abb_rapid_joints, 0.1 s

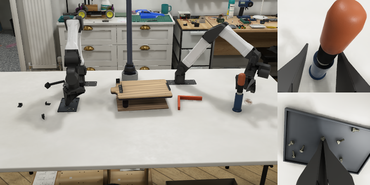R joints 1 2 128 50 92 -114, 338 -339 15, 1 -3 -100, -90 -44 1, 2. L joints -59 34 89 60 28 86, 412 550 124, 74 -48 -47, -55 -84 0, 50. Camera 1876 -40 835, -90 5 -44, 5 100 0
T_ROB_R: MoveAbsJ [1.4,2.2,127.6,49.7,91.9,-114.5], vmax, fine, tool0;
T_ROB_R: g_MoveTo 1.9;
T_ROB_L: MoveAbsJ [-58.7,34.1,89.1,60.2,28.1,86.4], vmax, fine, tool0;
T_ROB_L: g_MoveTo 50.2;

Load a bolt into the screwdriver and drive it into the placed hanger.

T_ROB_R: g_MoveTo 0.0;
T_ROB_L: MoveAbsJ [-57.2,34.1,89.1,60.2,28.1,86.4], vmax, fine, tool0;
